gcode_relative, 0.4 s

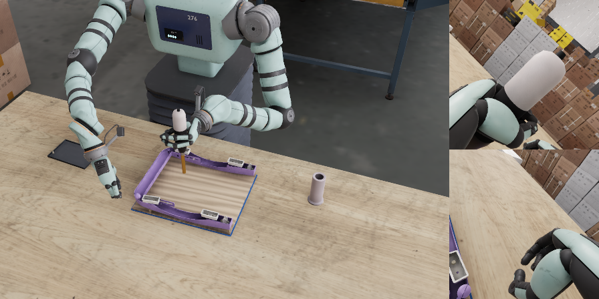R 632 43 114, -21 20 -96, 82 57 -6, 3, tips 15 28 90, 15 51 92, 5 36 62. L 532 140 260, 64 -77 -1, -77 -64 6, 0, tips 13 -31 102, 17 -37 103, 4 -35 101. Base. Camera 1477 688 1132, -71 -28 -64, -37 93 1

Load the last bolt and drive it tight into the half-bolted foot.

T1 G91 G1 X0.0 Y0.0 Z0.0 A0.0 B0.0 C0.0 S2.6
T2 G91 G1 X0.0 Y0.8 Z0.8 A0.1 B0.1 C0.3 S0.0
